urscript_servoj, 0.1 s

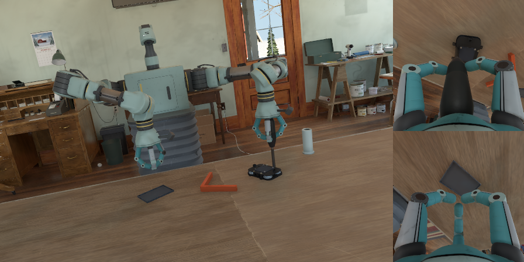R joints 107 18 -117 101 -100 79 -74, 478 -64 861, 0 0 -100, 61 -79 1, 12, tips 0 -14 133, 12 7 133, -12 7 133. L joints 92 59 -91 96 -125 111 -24, 494 377 888, 0 1 -100, 91 -41 -1, 29, tips 0 21 131, 15 -21 131, -19 -4 130. Torso joints 287. Base. Camera 1581 8 1247, -97 9 -24, 13 98 -15
servoj([1.8636, 0.3176, -2.0348, 1.7555, -1.7438, 1.3821, -1.2947]) # right
rq_move(234) # right
set_thumb([0.000, -0.014, 0.133]) # right
set_index([0.012, 0.007, 0.133]) # right
set_middle([-0.012, 0.007, 0.133]) # right
servoj([1.6137, 1.0379, -1.5928, 1.6672, -2.1786, 1.9348, -0.4227]) # left
rq_move(204) # left
set_thumb([0.000, 0.021, 0.131]) # left
set_index([0.015, -0.021, 0.131]) # left
set_middle([-0.019, -0.004, 0.130]) # left
set_torso([0.287])
set_base([0.000, 0.000, 0.0000])

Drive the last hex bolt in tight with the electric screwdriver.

servoj([1.8627, 0.3142, -2.0348, 1.7488, -1.7414, 1.3839, -1.2995]) # right
set_index([0.011, 0.007, 0.132]) # right
servoj([1.5837, 1.0402, -1.5964, 1.6679, -2.1873, 1.9027, -0.4101]) # left
rq_move(228) # left
set_index([0.015, -0.020, 0.131]) # left
set_middle([-0.019, -0.005, 0.130]) # left
